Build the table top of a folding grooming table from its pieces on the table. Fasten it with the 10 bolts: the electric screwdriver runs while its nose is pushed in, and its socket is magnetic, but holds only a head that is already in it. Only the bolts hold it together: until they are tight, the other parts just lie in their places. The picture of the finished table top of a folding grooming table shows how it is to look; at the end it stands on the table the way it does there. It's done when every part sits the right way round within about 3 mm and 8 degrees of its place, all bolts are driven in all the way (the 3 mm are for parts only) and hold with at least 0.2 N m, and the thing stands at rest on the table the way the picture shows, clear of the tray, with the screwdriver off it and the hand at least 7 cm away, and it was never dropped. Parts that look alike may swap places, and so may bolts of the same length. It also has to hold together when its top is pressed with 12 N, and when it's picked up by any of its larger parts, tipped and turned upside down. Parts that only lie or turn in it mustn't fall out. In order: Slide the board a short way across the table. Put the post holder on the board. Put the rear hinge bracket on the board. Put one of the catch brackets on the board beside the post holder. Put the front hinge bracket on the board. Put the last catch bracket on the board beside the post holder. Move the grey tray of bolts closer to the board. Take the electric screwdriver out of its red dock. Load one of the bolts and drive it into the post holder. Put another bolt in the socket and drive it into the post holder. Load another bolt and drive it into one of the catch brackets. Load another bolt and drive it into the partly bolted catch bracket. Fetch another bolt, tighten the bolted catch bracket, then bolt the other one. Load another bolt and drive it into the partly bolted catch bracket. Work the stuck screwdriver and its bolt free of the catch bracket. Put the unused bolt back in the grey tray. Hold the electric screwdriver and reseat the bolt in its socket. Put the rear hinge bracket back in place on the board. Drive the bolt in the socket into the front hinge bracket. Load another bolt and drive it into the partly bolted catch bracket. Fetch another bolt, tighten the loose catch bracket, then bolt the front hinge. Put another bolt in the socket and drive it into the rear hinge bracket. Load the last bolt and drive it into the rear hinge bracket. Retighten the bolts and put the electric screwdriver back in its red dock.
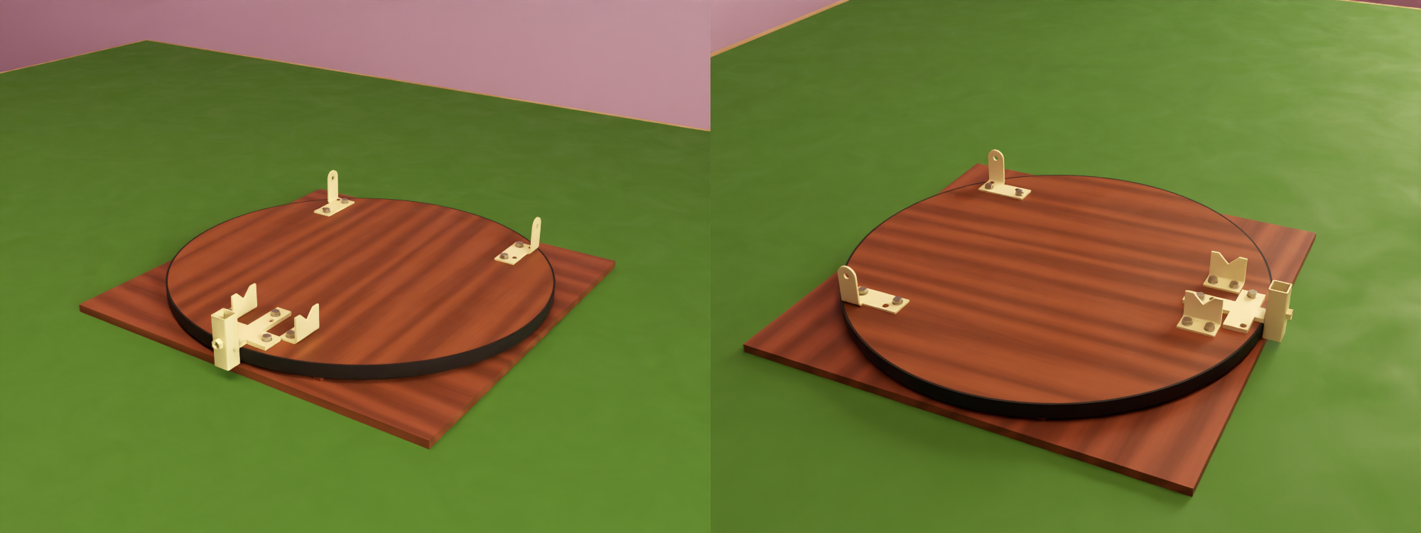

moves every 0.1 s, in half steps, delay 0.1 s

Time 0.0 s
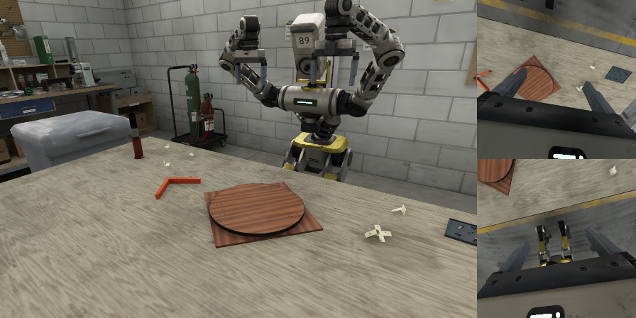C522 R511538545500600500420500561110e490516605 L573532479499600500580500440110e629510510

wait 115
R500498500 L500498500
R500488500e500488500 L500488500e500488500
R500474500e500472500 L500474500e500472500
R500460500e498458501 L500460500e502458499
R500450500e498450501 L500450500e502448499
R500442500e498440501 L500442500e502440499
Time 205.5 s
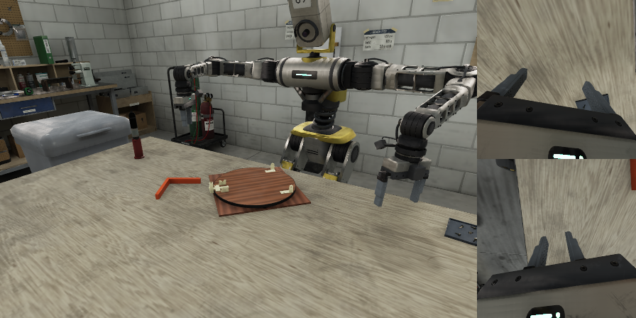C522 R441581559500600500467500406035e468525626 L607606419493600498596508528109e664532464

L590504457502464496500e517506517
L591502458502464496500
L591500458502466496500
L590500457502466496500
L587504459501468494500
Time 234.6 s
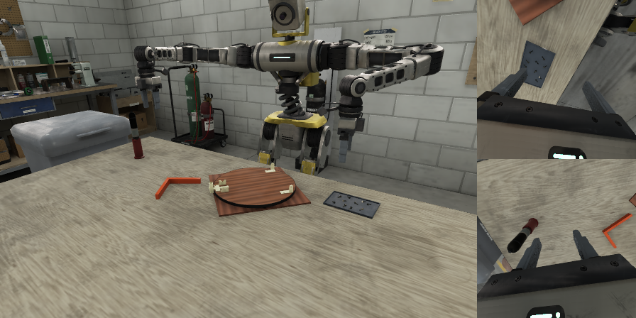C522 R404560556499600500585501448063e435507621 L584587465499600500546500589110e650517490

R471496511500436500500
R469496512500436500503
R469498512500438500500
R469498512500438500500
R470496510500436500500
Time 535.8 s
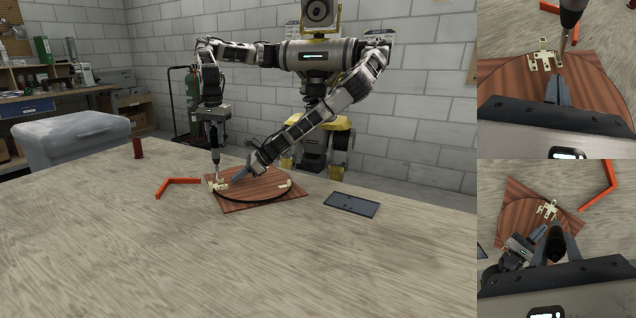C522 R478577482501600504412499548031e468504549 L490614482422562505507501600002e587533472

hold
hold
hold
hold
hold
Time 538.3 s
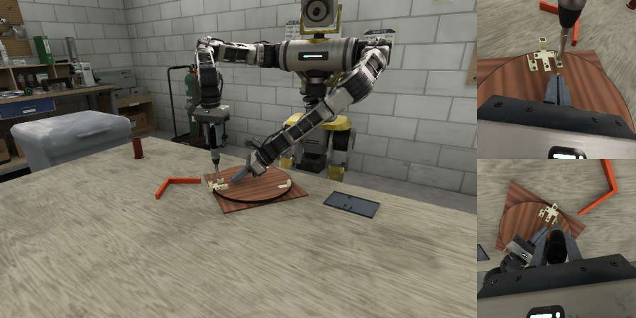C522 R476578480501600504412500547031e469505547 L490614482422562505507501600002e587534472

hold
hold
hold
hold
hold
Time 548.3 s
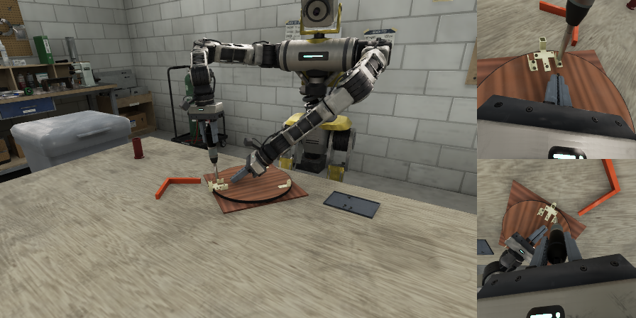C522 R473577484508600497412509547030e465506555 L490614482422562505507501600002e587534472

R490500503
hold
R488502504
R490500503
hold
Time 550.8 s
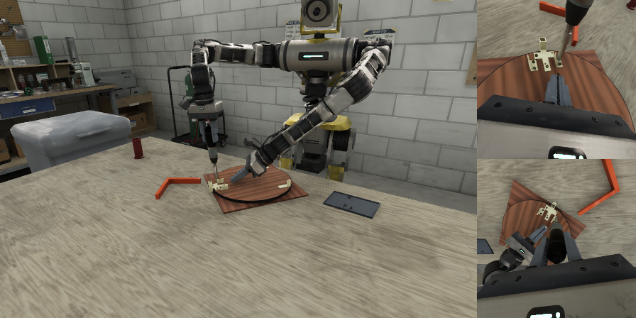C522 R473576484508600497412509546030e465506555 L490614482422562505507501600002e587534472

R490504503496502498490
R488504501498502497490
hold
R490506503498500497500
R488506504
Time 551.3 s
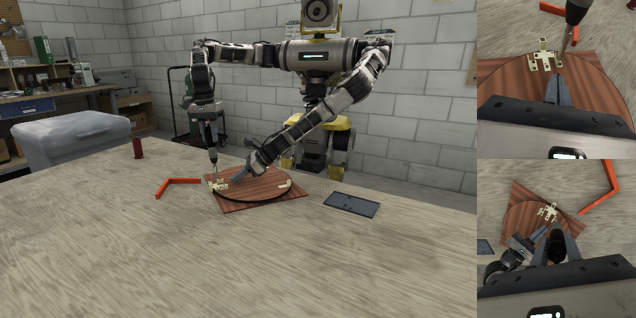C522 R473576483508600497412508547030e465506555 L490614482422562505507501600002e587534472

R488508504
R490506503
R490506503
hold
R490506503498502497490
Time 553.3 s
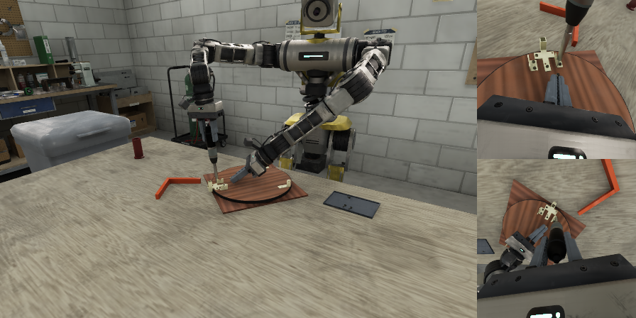C522 R473576484509600497412509547030e465506555 L490614482421562505507501600002e587534472

hold
R488508504495502496500
R486508505494502495500
R485508506
R485510506494502495500
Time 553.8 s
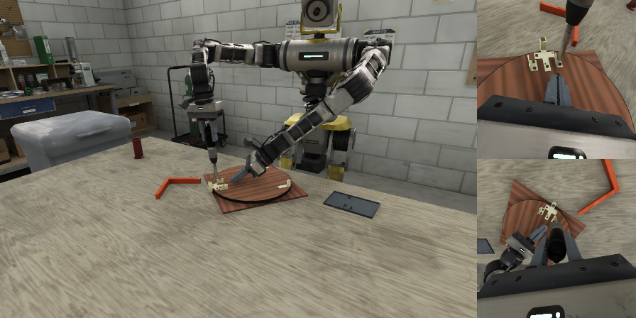C522 R473576484509600497412509547030e464506555 L490614482421562505507501600002e587534472

R483508507492502493500
R481508509491502491500
R481508511491502491500
R479510513491502491500
R478510514490502490500 L507540502
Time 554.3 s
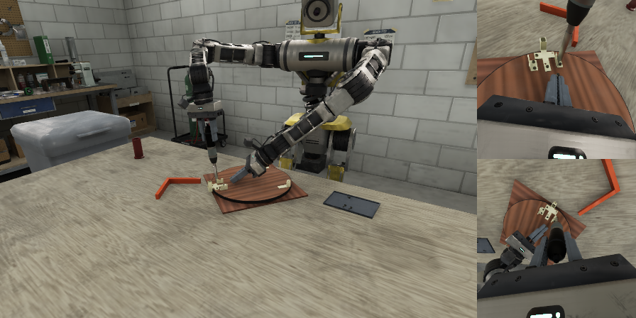C522 R473576484509599495412511546031e464506557 L490614482421561505507501600002e587534472

R476510515
R477510517492502489500
R476510518492502489500
R474512519492502489500
R473512520492504489500 L508544504
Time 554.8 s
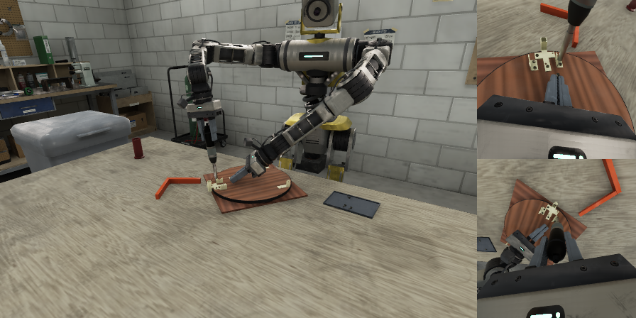C522 R472576484511599493412513546031e463506559 L489614482421561505507501600002e587534472

R472514523490504490500
R470514524
R469514522493502490500e489504533 L511546505
R469516522495502489500 L511546505
R470516524
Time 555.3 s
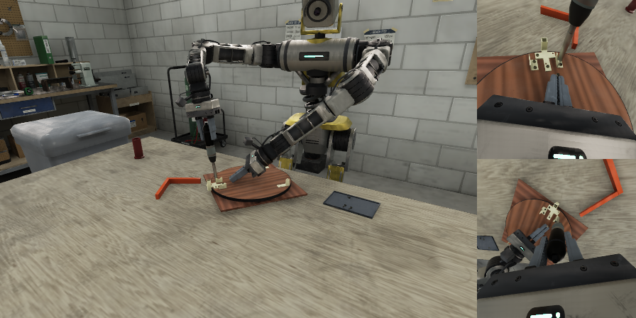C522 R472575485514598489412517545032e462506561 L489613482420560504507501600002e588534472

R469516525493504490500 L512546506
R469518525
R469520525496504491500
hold
L513548508
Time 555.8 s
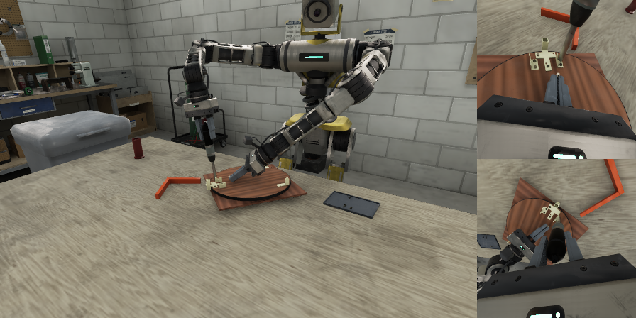C522 R471575486516598487413520544032e461506563 L489613482420560504506502600002e587534472

hold
L513546508
hold
hold
R470520524
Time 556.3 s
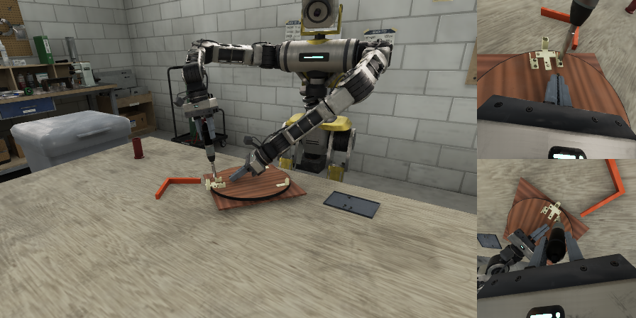C522 R471575486516598487413521545033e461506564 L489613482420560504506502600002e587533472

L512546506
L510544507
R472520523
R472520523498502494500
hold
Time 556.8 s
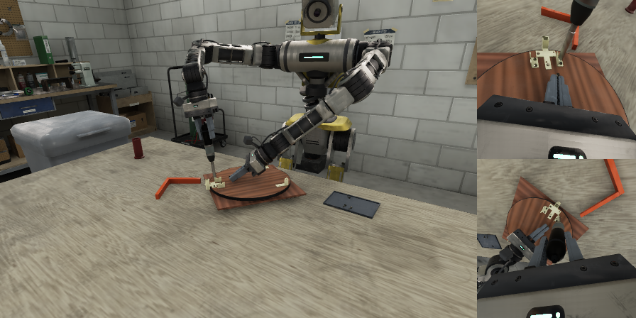C522 R471575486516598487413520545033e461506564 L489612481421561504506502600002e587533472

R474520522
hold
hold
hold
hold
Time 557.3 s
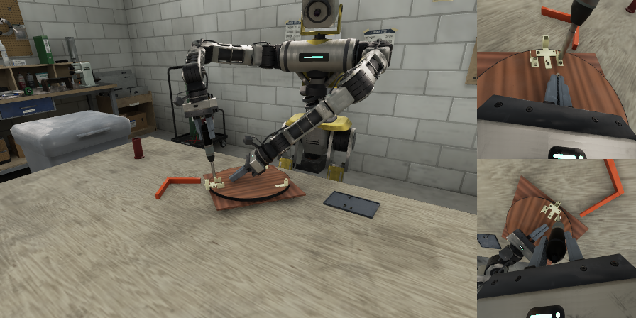C522 R471575486516598487413520544032e461506564 L489613481421561504506502600002e587533472

hold
hold
hold
hold
hold
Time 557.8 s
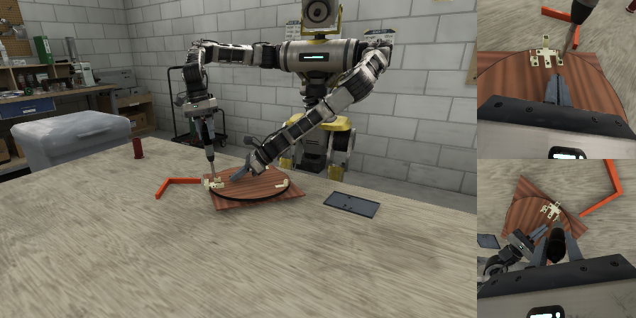C522 R470575486516598487413520544032e461506564 L489613481421561504506502600002e587533472

hold
hold
hold
hold
hold
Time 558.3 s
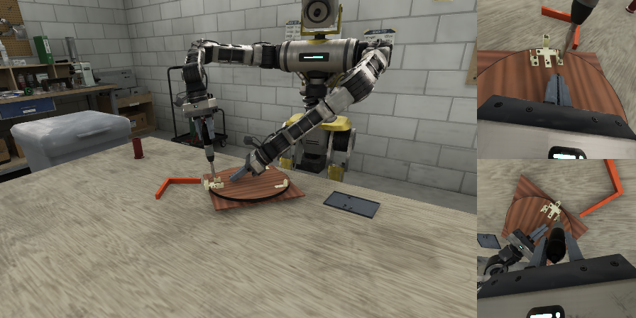C522 R470575486516598487413521544033e461506564 L489613481421561504506502600002e587533472

hold
hold
hold
R478520521
R478518521
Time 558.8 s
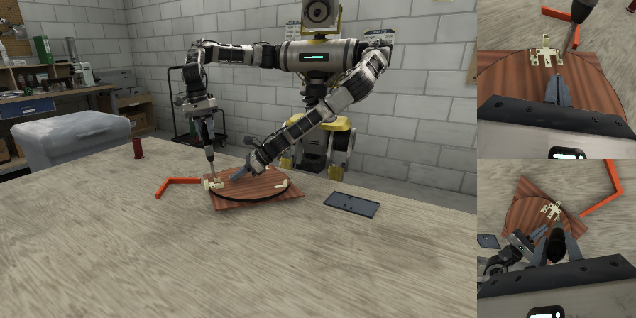C522 R470575486516598487413520544033e461506564 L489613481421561504506502600002e587533472

hold
hold
hold
hold
hold
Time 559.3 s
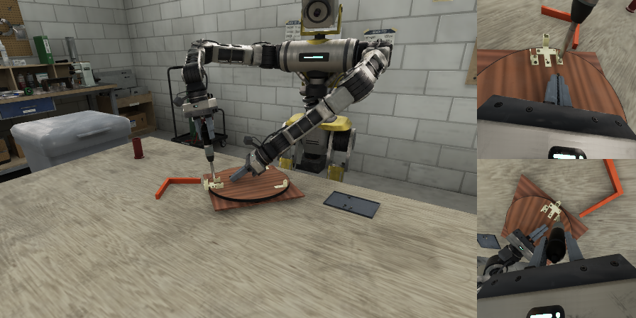C522 R470575486516598487413520544033e461506564 L489613481421561504506502600002e587533472

hold
hold
hold
hold
hold
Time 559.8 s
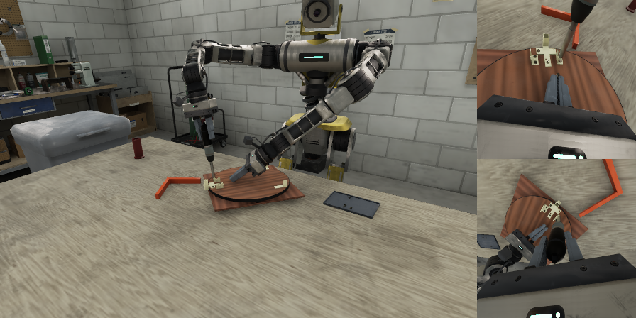C522 R470575486516598487413520544032e461506564 L490613481421561504506502600002e587533472

hold
hold
hold
hold
hold
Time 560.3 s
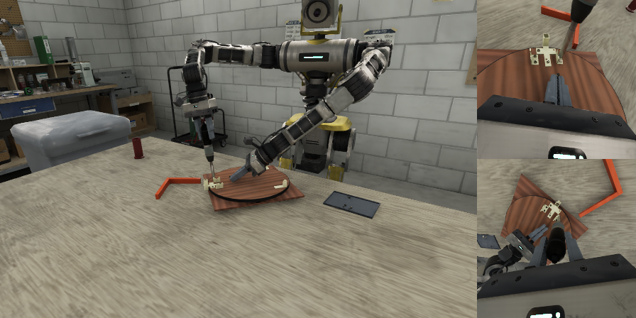C522 R470575486516598487413520545032e461506564 L490613481421561504506502600002e587533472

hold
hold
hold
hold
hold
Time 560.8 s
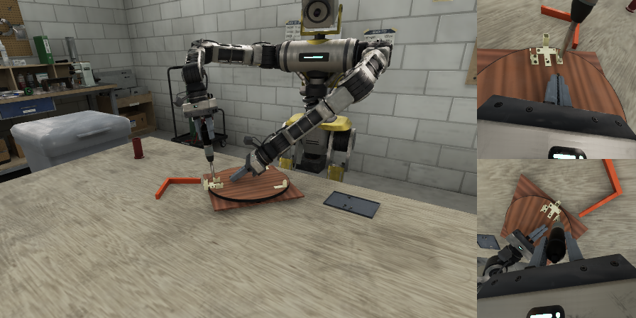C522 R470575486515598487413519545033e461506564 L490613482421561504506502600002e587533472

R481518519498504494500
R485516516
R486516515499502496500
R489514513499502498500
R491512511499502498500
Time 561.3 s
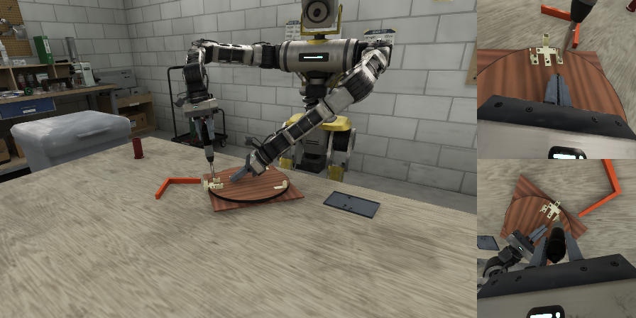C522 R470575486514598489413518545032e462506563 L490613481421561504506501600002e587533472

R491510509499502498500 L508538507
R493508508499502498500
R495506506500502500500 L509538509
R496504505500500500500
R498504504500500500500 L507538510
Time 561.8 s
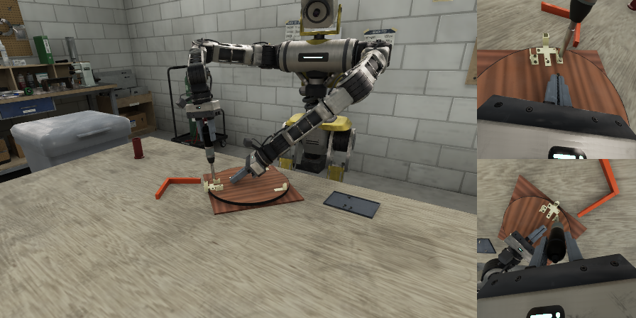C522 R471576485510599492412512546031e463505560 L490614481422562504506501600002e587533472

R502502503500502500500
R504502502500500500500
R506502498501500502500
R508502497500500500500
R508502497500500500490
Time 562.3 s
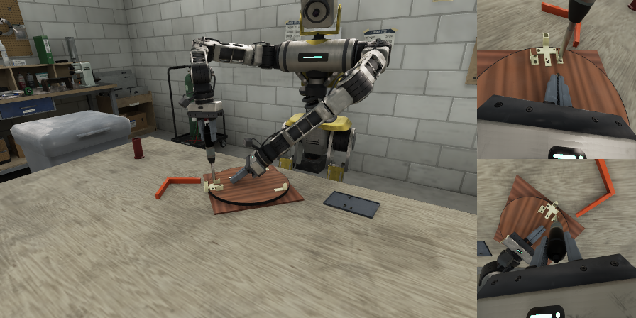C522 R472576484505600495412506547029e464504557 L490614481422562504506501600002e587534472

R509502496500500500490
R509502496500500500490
R506502495499500498500
R506504495497500500500
R505502496
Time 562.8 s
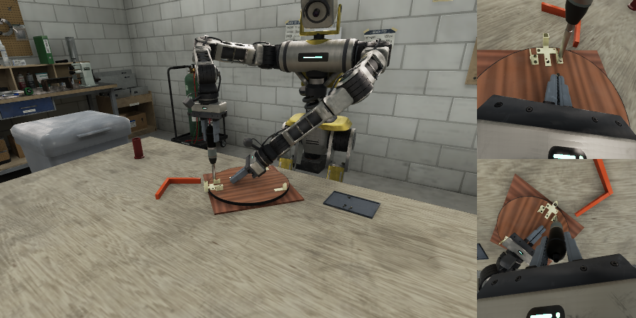C522 R474576483500600499412500547030e466503552 L490614481421562504506501600002e587534472

R505502496496500498500
hold
R503502498495500496490
R502502499495498496490
R502504499495498496490
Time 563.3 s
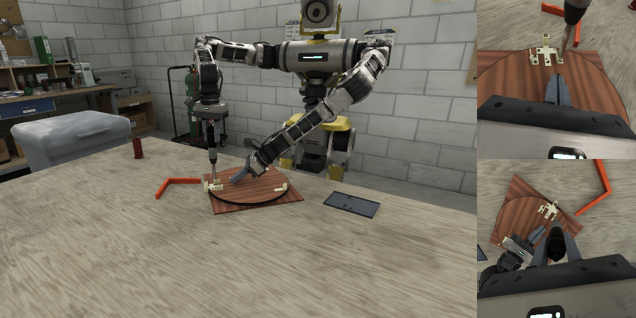C522 R475576482499600501412498547029e467503551 L490614481422562504506501600002e587534472

R502504499495500496490
R502504499492500496490
R502504499492500496490
R502504496495500496500
R502504496495500496490
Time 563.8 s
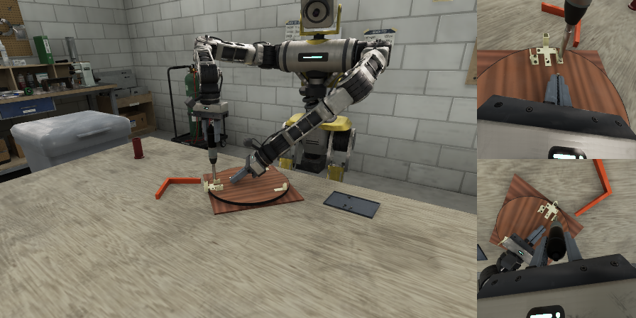C522 R475575482499600500412499547029e467503551 L490614481422562504506502600002e587534472

R502504499495500496490
R502504499495500496490
R503504498495500496490
hold
hold
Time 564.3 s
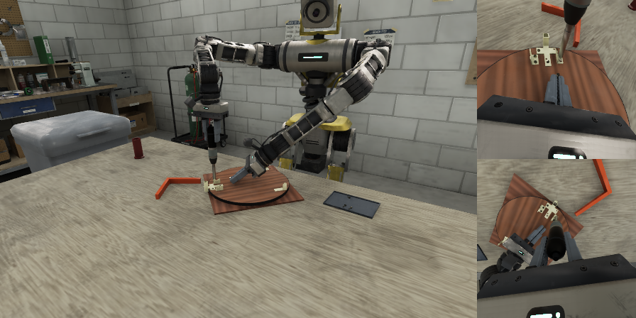C522 R475575482499600501412498547030e467503551 L490614481421562504506501600002e587534472

hold
hold
hold
hold
R500504497492498496490
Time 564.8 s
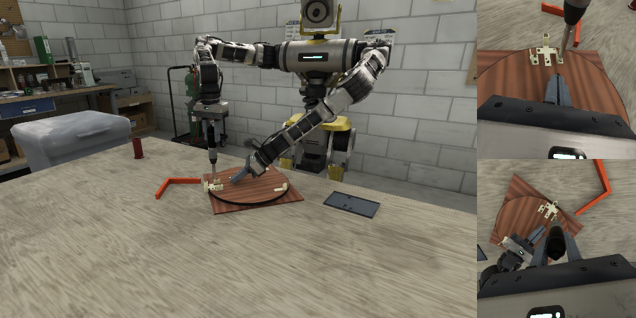C522 R475575482499600501412498547029e467503551 L490614481421562504506501600002e587534472

R500506497493498498490
R500506497493500498490
hold
R500506497
hold
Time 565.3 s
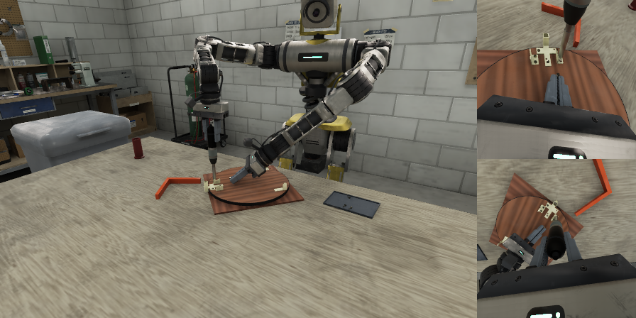C522 R475575482498600501412498547029e467503551 L490614481421562504506501600002e587534472

R502506496495500496490
R500506497495500496490
R502506499495498496490
hold
R500506497493500498500
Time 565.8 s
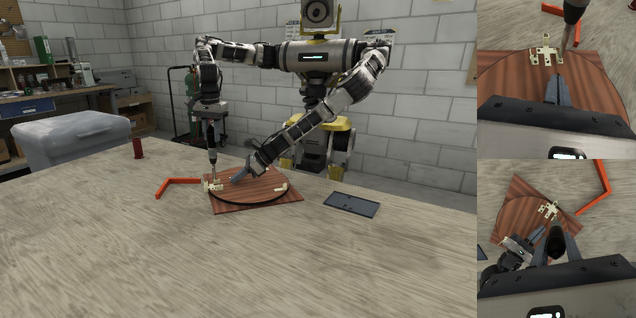C522 R475575482499600501412498547030e467503551 L490614481421562504506502600002e587534472

R502506496
R502508496
R500506497
hold
hold
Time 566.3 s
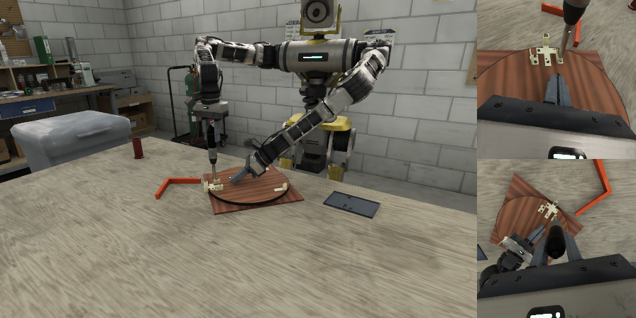C522 R475575482499600501412498547030e467503551 L490614481421562504506502600002e587534472

hold
hold
R502506499495500496490
R502506496495500496490 L509540509
R502506496495500496490
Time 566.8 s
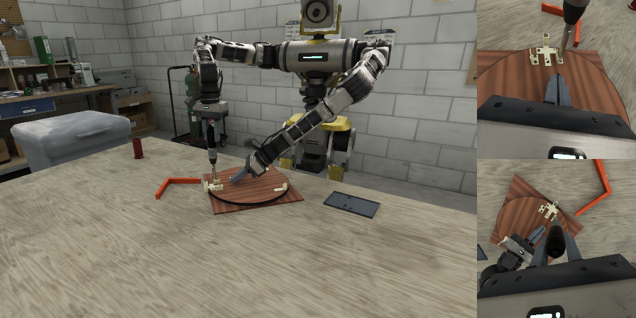C522 R475575482499600501412499547030e467503551 L490614481421562504506502600002e587534472

R502508496495500496490
hold
hold
hold
hold
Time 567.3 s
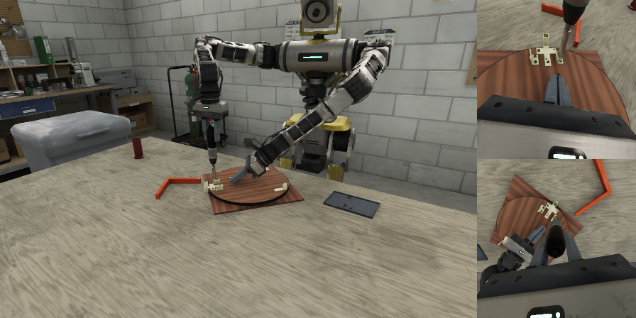C522 R475575482499600501412498547030e467503551 L490614481421562504506502600002e587534472

hold
R502506496495498496500
hold
R500510497
R500508497
